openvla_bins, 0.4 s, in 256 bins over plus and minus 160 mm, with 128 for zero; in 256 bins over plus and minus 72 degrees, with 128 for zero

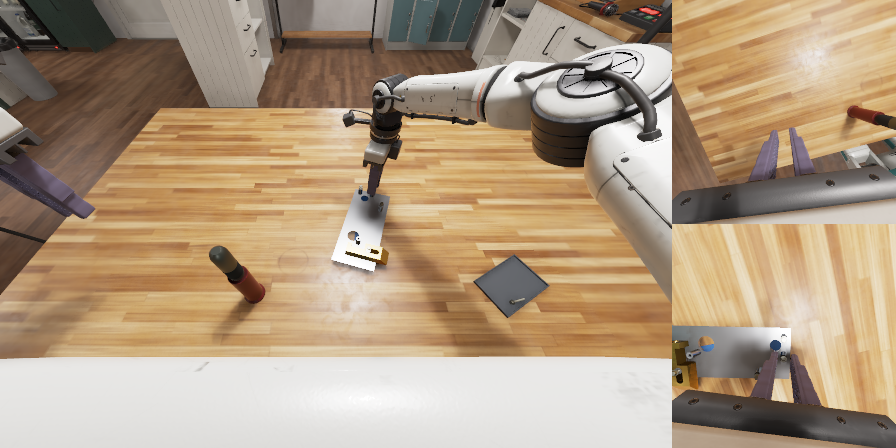R 110 -109 656, 0 57 82, 41 -75 52, 23. L -442 -27 378, 0 57 82, 99 12 -8, 20. Base. Head 0 55. Camera 526, 0 -57 -82

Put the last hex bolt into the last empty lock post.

128 128 128 128 128 128 52 128 128 128 128 128 128 40 128 128 128 128 128
